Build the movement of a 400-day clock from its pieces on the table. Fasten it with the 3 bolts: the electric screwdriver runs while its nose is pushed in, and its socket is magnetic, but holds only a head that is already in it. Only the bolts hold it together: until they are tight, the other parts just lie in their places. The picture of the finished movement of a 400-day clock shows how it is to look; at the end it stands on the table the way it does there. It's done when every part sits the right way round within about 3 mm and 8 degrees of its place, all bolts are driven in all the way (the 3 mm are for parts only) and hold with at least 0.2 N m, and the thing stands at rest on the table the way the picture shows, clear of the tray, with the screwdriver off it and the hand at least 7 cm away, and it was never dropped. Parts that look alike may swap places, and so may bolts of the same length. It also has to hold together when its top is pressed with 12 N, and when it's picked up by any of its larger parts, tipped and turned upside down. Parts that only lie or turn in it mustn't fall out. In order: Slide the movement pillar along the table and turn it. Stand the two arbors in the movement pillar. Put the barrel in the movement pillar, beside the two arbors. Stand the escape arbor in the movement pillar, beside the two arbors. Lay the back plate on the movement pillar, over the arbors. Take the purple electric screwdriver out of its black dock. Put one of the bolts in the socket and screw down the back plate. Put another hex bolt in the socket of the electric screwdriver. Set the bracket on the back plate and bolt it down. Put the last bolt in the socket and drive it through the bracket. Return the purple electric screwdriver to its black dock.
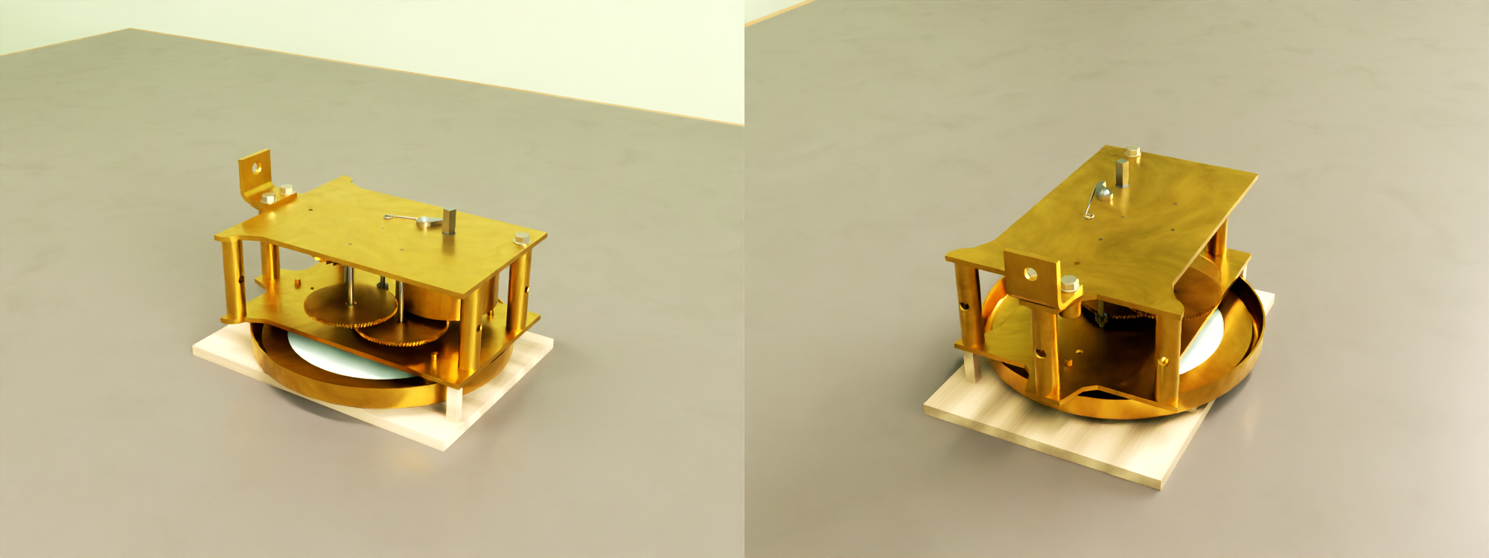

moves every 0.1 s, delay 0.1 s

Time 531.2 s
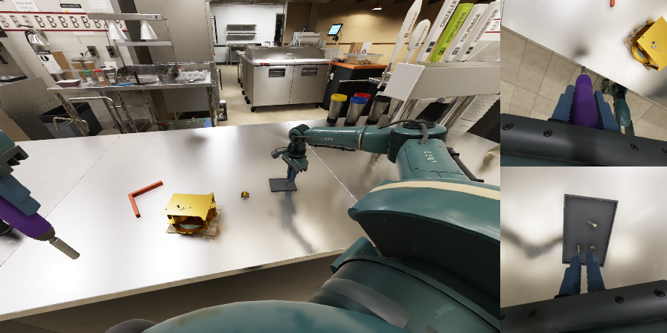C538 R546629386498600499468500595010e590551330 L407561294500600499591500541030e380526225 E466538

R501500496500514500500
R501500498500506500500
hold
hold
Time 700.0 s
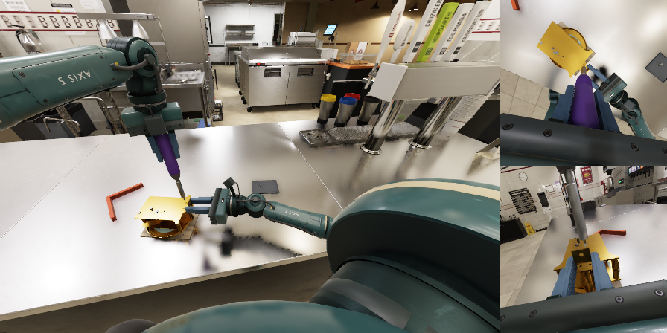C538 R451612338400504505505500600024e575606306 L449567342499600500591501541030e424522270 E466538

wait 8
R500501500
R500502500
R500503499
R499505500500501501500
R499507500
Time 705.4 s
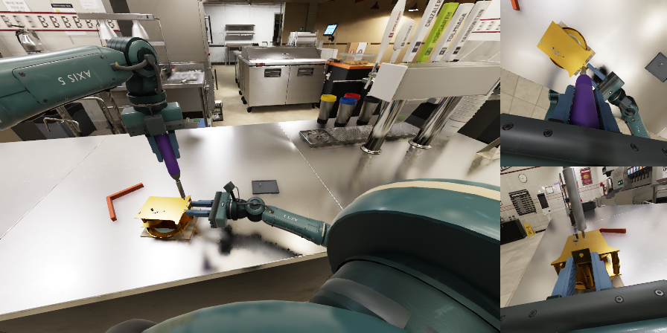C538 R450616338400503505505500600024e573609302 L449567342499600500591501541030e424522270 E466538

hold
hold
hold
hold
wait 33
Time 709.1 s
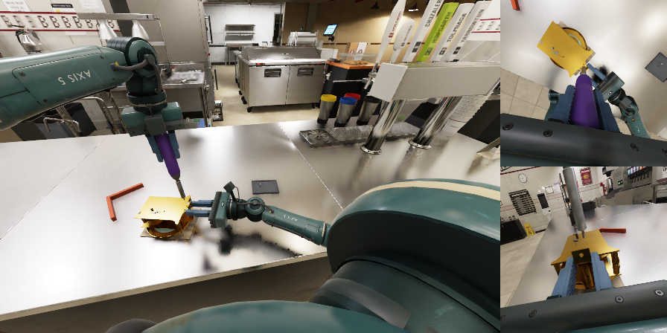C538 R450616338400503505505500600024e573609302 L449567342499600500591501541030e424522270 E466538

hold
hold
hold
hold
hold
hold
hold
hold
hold
hold
hold
R501501500
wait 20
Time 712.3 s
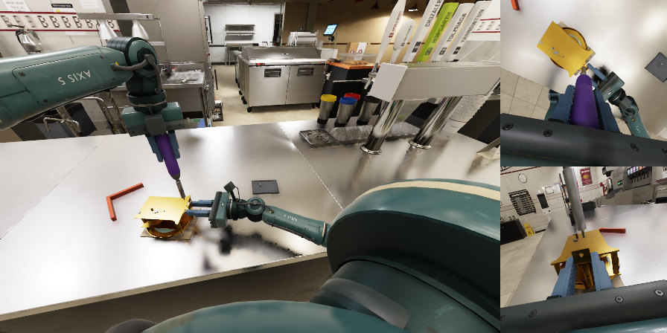C538 R450616338400503506506500600024e573609302 L449567342499600500591501541030e424522270 E466538

hold
hold
hold
hold
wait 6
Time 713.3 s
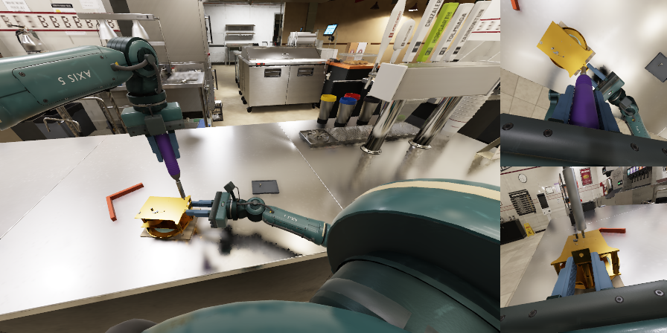C538 R450616338400503506506500600024e573609302 L449567342499600500591501541030e424522270 E466538

hold
hold
hold
hold
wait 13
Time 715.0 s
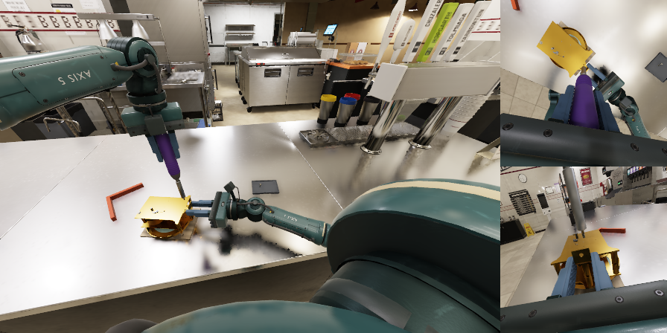C538 R450616338400503506506500600024e573609302 L449567342499600500591501541030e424522270 E466538

hold
hold
hold
hold
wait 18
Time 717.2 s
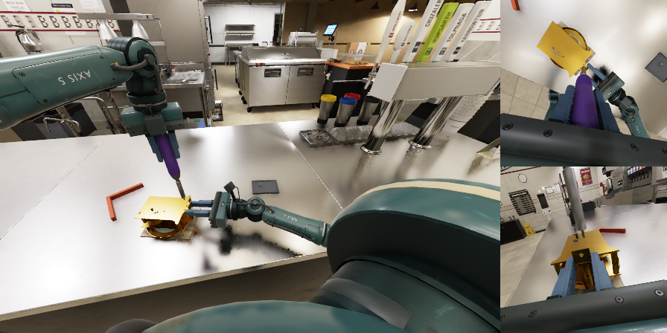C538 R450616338400503506506500600024e573609302 L449567342499600500591501541030e424522270 E466538

hold
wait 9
L500501500
L500504500
L500508500
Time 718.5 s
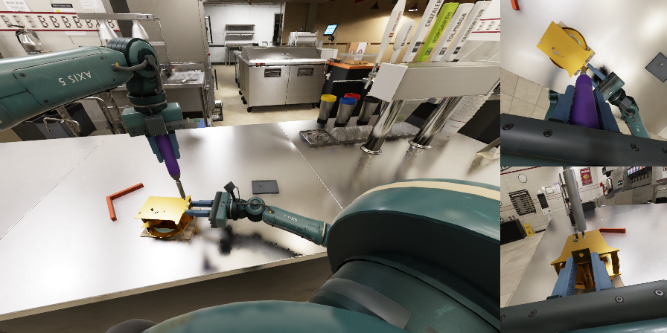C538 R450616338400503506506500600024e573609302 L449567342499600500591501541030e424522270 E466538

L500512500
L500513499
L500510500
L500506500
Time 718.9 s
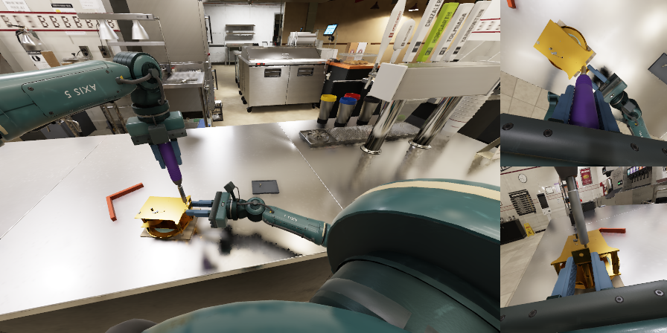C538 R450616338400503506506500600024e573609302 L449573342499600500591501541030e422524270 E466538

L501503500
hold
L500500500
hold
hold
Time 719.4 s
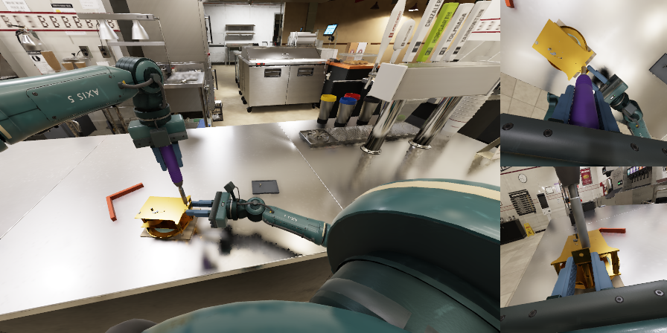C538 R450616338400503506506500600024e573609302 L449574342499600500591501541030e422525270 E466538

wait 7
L500502500
L500504500
L500506500
L499505500
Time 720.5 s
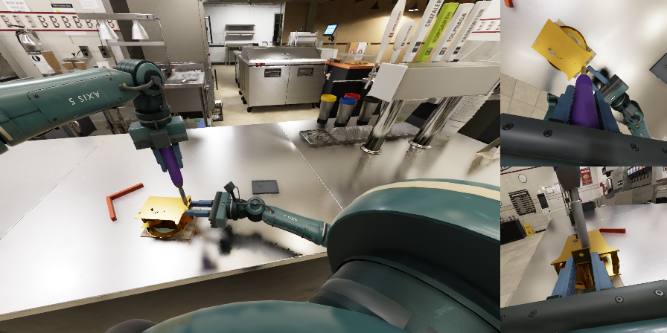C538 R450616338400503506506500600024e573609302 L449575342500600500591500541030e422525270 E466538

L499503500
hold
hold
hold
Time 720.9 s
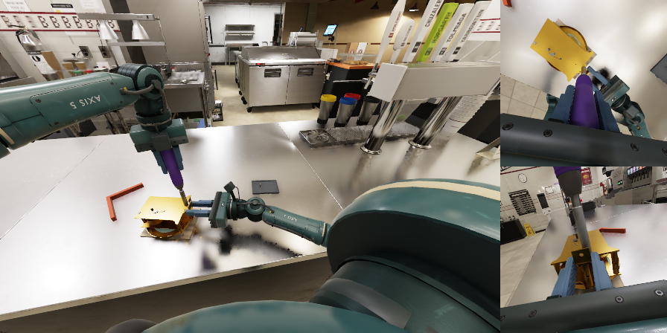C538 R450616338400503506506500600024e573609302 L449577342500600500591500541030e421526270 E466538

L500500500
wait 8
L500501500
L500503500
L500504500
L500505500
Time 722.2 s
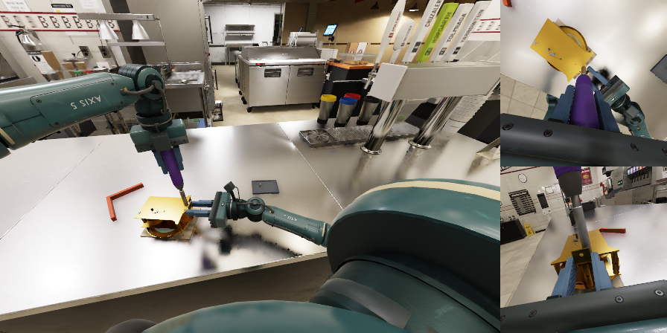C538 R450616338400503506506500600024e573609302 L449577342499600500591500541030e421526270 E466538

hold
L500504500
L500504500
L500505500
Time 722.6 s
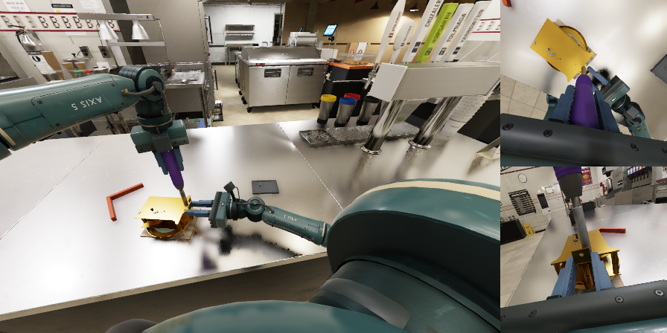C538 R450616338400503506506500600024e573609302 L449577342499600500591500541030e421526271 E466538

hold
hold
L500505500
hold
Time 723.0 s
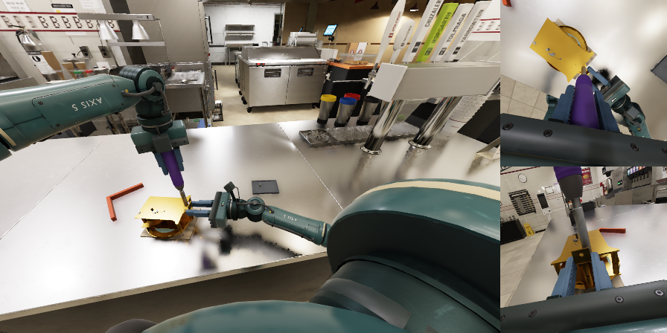C538 R450616338400503506506500600024e573609302 L449578342499600500591500541030e421526271 E466538

hold
hold
L500505500
hold
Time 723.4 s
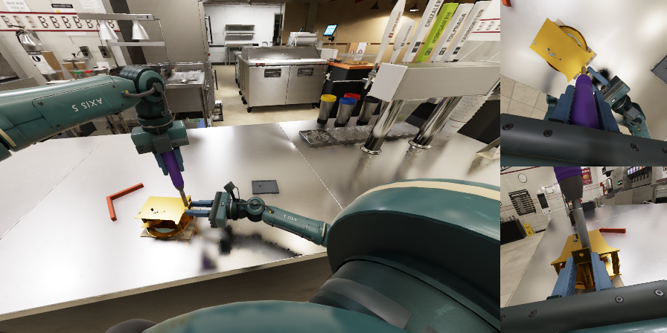C538 R450616338400503506506500600024e573609302 L449578342499600500591500541030e421526271 E466538

hold
L500505500
hold
L500505501
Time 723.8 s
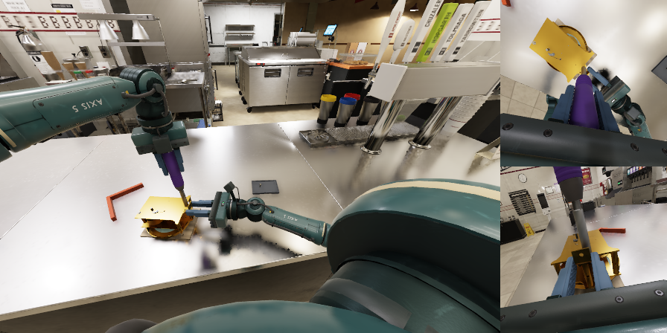C538 R450616338400503506506500600024e573609302 L449578342499600500591500541030e421527271 E466538

hold
L500505500
L500505500
hold
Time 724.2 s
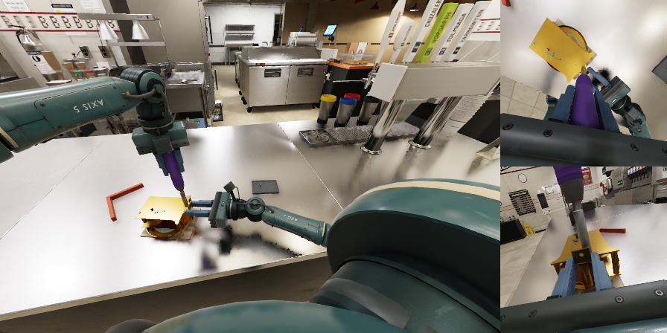C538 R450616338400503506506500600024e573609302 L449578342499600500591501541030e421527271 E466538

L500505500
L500505500
hold
L500505500
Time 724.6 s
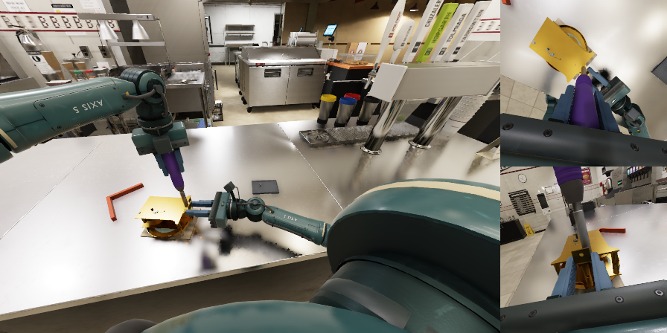C538 R450616338400503506506501600024e573609302 L449579342500600500591500542030e421527271 E466538

L500506500
hold
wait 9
Le497511502
hold
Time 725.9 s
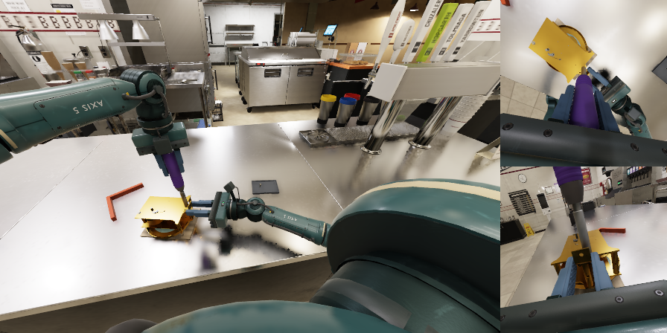C538 R450616338400503506506501600024e573609302 L449579342499600500591500541030e421527271 E466538

hold
hold
hold
R501501501500500500515
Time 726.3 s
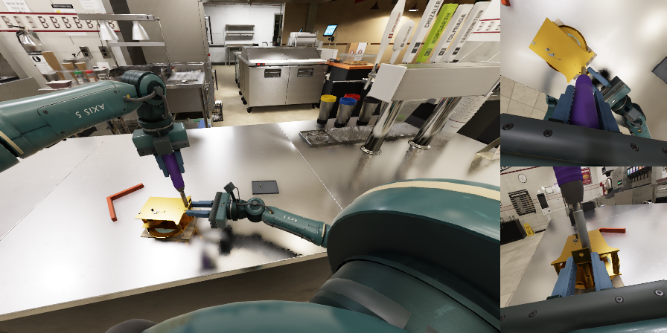C538 R450616338400503506506501600024e573610302 L449579342499600500591500541030e420530271 E466538

R501501501500500500512 L500504501
L500502501
R499499500 L499498500
R500499500 L499494500
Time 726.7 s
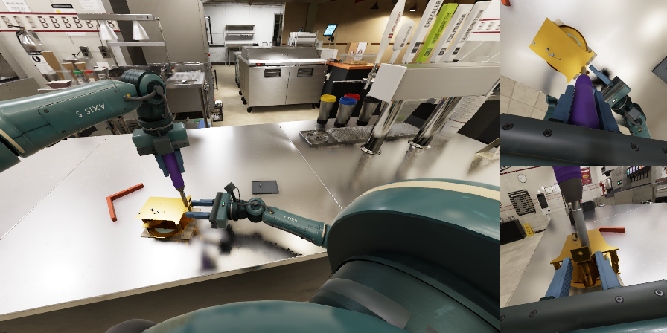C538 R451617338400503506506501600036e573610301 L449579342499600500591501541030e420529271 E466538

R502500500 L500490500
R506499499 L500482501
R510497498 L501477501
R511496499 L501479500
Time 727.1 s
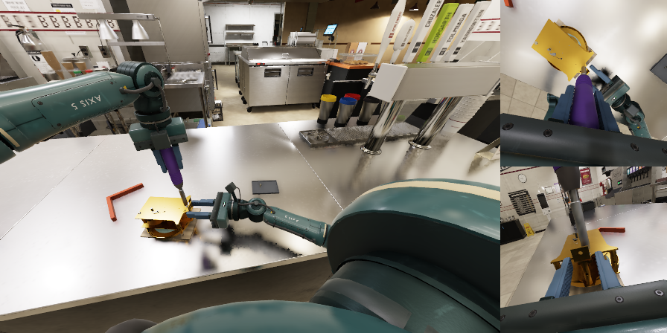C538 R452616338400503506506501600036e574609301 L449575342499600500591501541030e421527271 E466538

R510493499 L501486500
R508492499 L500493500
R505493500
R502496501
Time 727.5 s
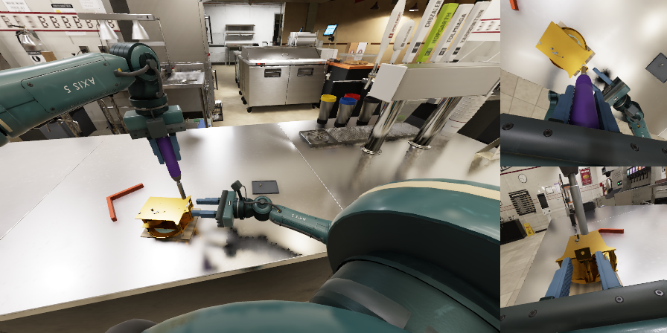C538 R456614337400503506506500600036e579607301 L449569342499600500591501541030e423525271 E466538

hold
hold
hold
hold
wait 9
